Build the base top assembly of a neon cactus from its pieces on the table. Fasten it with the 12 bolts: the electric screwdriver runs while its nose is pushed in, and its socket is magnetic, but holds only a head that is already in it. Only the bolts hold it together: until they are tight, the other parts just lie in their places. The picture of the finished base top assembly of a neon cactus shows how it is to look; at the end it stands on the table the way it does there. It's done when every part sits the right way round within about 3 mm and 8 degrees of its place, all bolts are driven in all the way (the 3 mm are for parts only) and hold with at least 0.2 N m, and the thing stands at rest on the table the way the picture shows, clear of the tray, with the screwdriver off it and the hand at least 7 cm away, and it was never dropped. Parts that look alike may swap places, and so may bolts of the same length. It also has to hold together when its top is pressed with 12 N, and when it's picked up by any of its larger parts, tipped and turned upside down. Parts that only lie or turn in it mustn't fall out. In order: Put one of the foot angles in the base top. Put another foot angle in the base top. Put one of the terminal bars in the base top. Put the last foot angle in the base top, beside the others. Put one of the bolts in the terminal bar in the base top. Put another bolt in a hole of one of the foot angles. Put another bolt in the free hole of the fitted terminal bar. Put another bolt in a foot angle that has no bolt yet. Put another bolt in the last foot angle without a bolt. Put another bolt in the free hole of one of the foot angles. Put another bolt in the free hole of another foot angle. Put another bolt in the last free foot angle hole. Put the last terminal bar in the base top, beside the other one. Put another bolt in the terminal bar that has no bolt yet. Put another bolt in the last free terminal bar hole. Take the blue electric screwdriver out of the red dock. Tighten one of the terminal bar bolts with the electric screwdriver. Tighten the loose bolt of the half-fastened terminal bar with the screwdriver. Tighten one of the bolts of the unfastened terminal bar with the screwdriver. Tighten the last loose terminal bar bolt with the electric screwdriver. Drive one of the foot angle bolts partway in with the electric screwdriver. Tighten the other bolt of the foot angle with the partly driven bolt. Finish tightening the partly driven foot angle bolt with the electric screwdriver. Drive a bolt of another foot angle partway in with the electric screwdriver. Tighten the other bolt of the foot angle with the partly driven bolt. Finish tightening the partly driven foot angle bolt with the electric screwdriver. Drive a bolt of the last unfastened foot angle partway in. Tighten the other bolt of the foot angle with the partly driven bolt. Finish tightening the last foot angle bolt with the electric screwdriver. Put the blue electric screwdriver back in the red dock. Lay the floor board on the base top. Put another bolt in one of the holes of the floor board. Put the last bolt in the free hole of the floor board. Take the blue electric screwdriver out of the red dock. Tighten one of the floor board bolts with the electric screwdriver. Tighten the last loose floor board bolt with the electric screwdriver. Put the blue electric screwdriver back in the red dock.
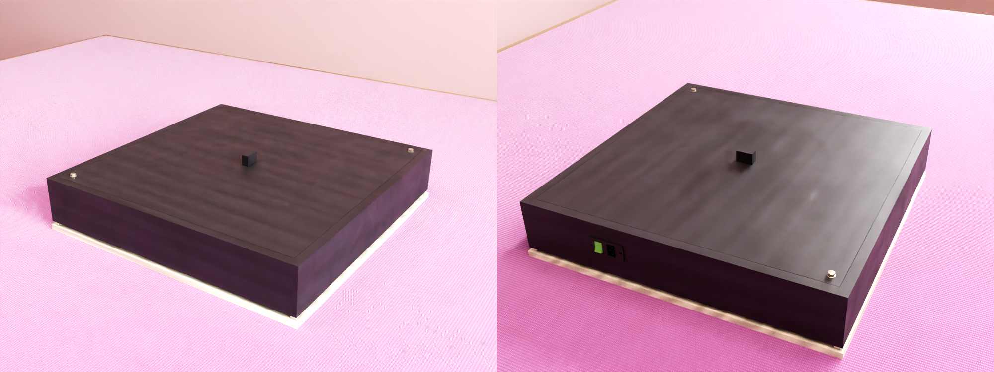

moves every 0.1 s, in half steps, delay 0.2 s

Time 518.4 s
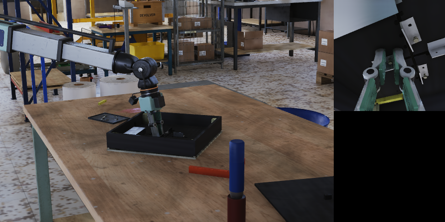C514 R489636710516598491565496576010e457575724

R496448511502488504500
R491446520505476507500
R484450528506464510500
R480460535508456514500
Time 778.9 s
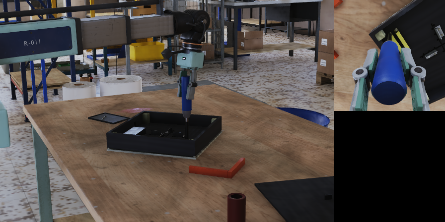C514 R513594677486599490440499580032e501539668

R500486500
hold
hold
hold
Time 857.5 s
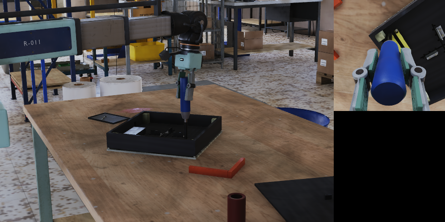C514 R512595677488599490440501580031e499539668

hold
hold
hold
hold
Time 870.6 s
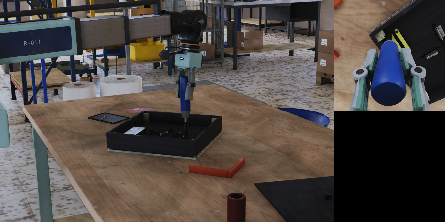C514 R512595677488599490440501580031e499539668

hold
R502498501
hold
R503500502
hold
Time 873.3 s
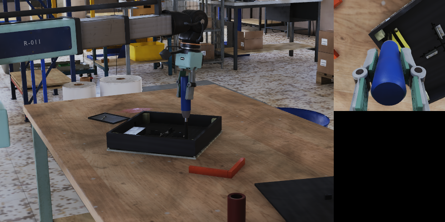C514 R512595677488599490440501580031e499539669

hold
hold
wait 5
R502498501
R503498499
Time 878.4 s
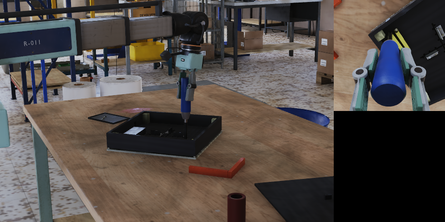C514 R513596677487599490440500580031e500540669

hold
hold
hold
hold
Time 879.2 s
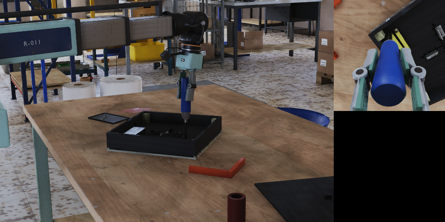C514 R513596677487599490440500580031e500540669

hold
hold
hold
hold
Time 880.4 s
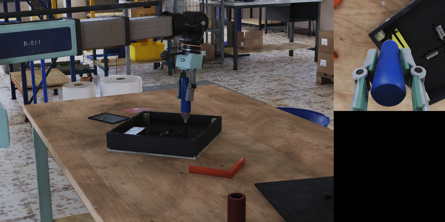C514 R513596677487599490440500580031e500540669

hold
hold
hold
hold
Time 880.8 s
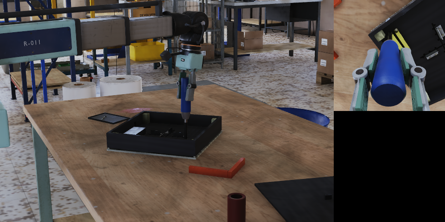C514 R513596677487599490440500580031e500540669

hold
hold
hold
R502508501
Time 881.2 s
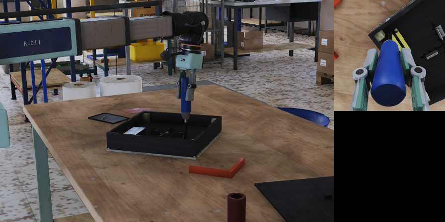C514 R513596677487599490440500580031e500540669

hold
hold
hold
R502508501
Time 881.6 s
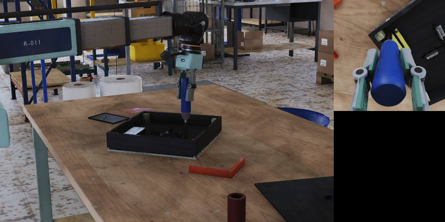C514 R513596677487599490440500580031e500540669

hold
hold
R502508501
hold
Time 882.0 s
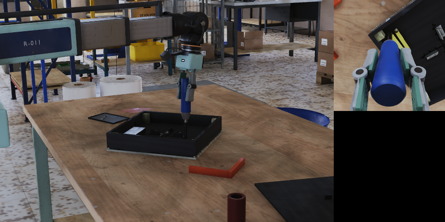C514 R513596677487599490440500580031e500540669

hold
R500510500
hold
hold
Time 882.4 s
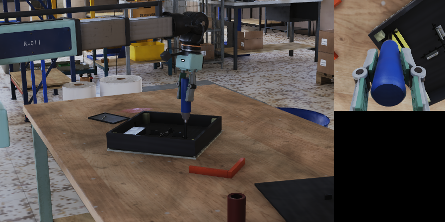C514 R513596677487599490440500580031e500540669

R503508499
hold
hold
R502508501
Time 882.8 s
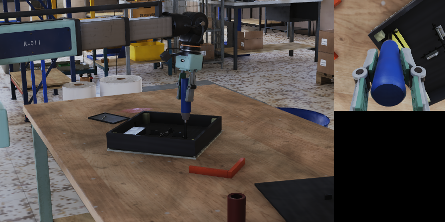C514 R513596677487599490440500580031e500540669

hold
hold
hold
R502510501
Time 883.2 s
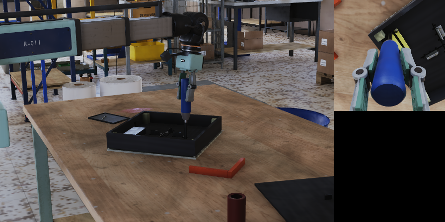C514 R513596677487599490440500580031e500540669

hold
hold
hold
R502508501
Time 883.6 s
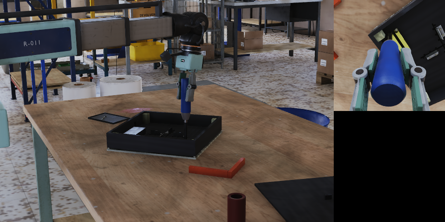C514 R513596677487599490440500580031e500540669

hold
hold
R502510501
hold
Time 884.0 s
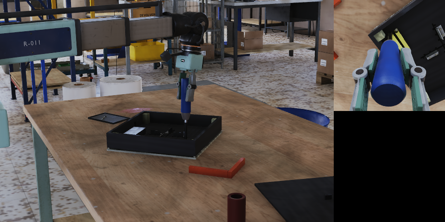C514 R513596677487599490440500580031e500540669

hold
hold
hold
R502508501
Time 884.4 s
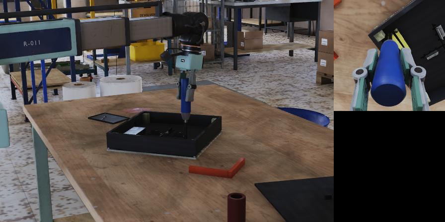C514 R513596677487599490440500580031e500540669

hold
hold
R500510500
hold
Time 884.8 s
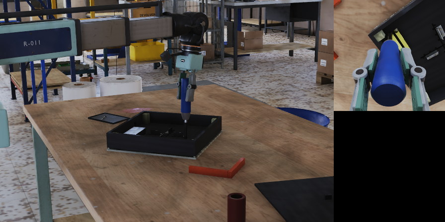C514 R513596677487599490440500580031e500540669

hold
hold
hold
hold
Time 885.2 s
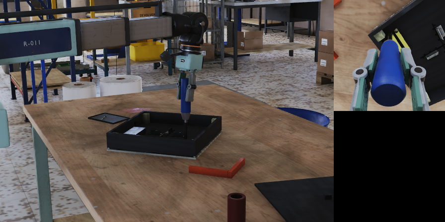C514 R513596677487599490440500580031e500540669

hold
hold
hold
hold
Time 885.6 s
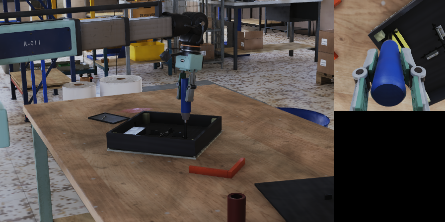C514 R512596677487599490440500580031e500540669

hold
hold
hold
hold
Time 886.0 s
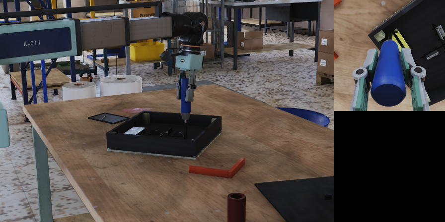C514 R512596677487599490440500580031e500540669

hold
hold
hold
hold
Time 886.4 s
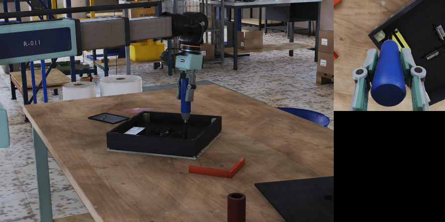C514 R513596677487599490440500580031e500540669

hold
hold
hold
hold
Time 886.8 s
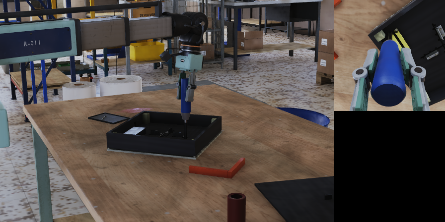C514 R512596677487599490440500580031e500540669

hold
hold
hold
hold
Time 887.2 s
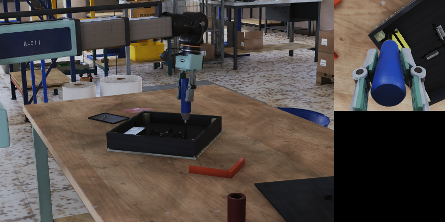C514 R512596677487599490440500580031e500540669

hold
hold
hold
hold
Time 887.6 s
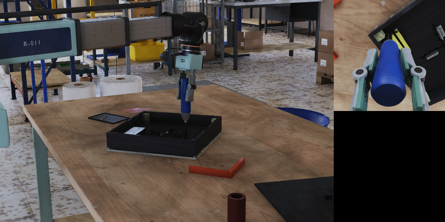C514 R513596677487599490440500580031e500540669

hold
hold
hold
hold
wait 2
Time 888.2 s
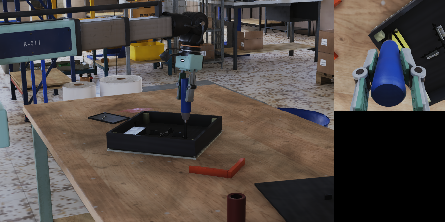C514 R512596677487599490440500580031e500540669

hold
hold
hold
hold
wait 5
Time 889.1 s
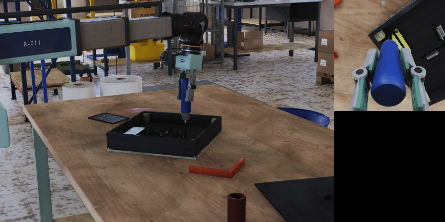C514 R513596677487599490440500580031e500540669

R502506501
R502500501
R502496501
R502496501
R502496501
R503496499
hold
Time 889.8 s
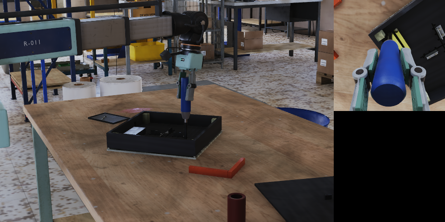C514 R513595677487599490440500580031e500540669

hold
R500498500
hold
hold
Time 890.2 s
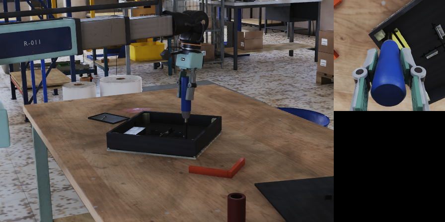C514 R513595677487599490440500580031e500539669

hold
hold
hold
hold
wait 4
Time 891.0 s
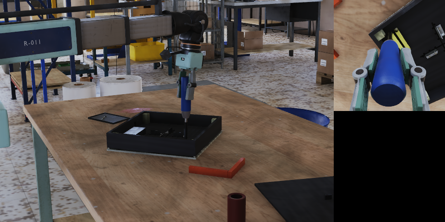C514 R513595677488599490440500580031e500539669

hold
hold
hold
hold
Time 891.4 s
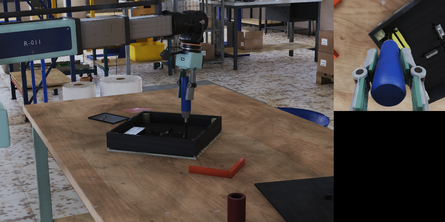C514 R513595677488599491440500580031e500539669

hold
hold
hold
hold
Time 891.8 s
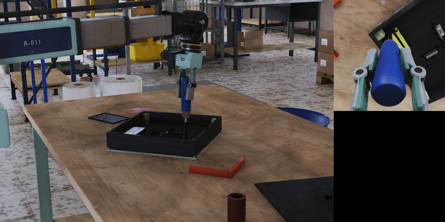C514 R513595677488599491440500580031e500539669

hold
hold
hold
hold
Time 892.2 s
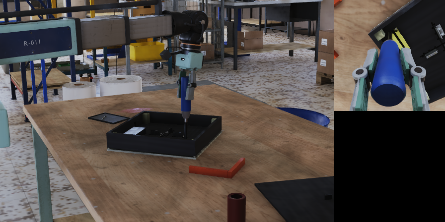C514 R513595677488599491440500580031e500539668

hold
hold
hold
hold
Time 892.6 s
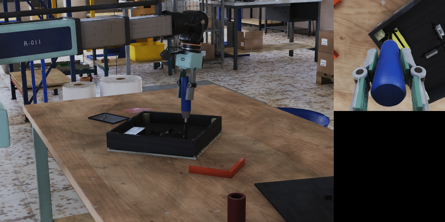C514 R513595677488599491440500580031e500539668

hold
hold
hold
hold
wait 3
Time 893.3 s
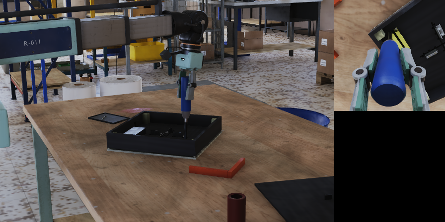C514 R513595677488599491440500580031e500539668

hold
hold
hold
hold
hold
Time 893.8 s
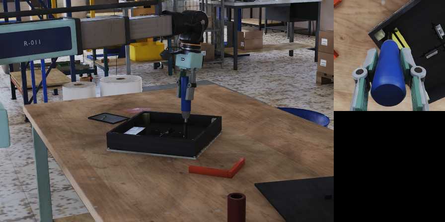C514 R513595677488599491440500580031e500539669

hold
hold
hold
hold
hold
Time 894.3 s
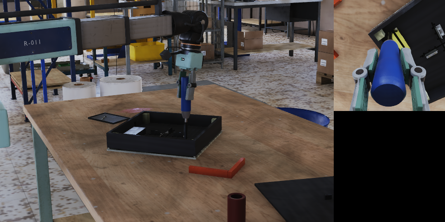C514 R513595677488599491440500580031e500539668

hold
hold
hold
hold
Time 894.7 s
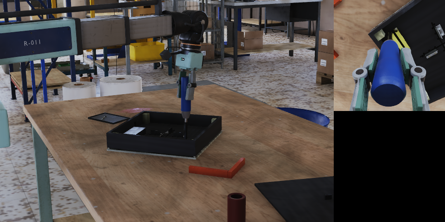C514 R513595677488599491440500580031e500539669

hold
hold
hold
hold
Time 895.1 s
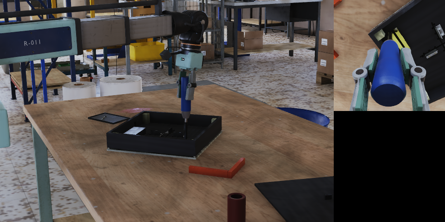C514 R513595677488599491440500580031e500539668

hold
hold
hold
hold
hold
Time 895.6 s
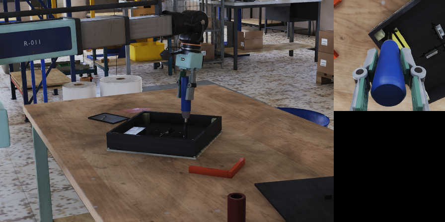C514 R513595677488599491440500580031e500539668

hold
hold
hold
hold
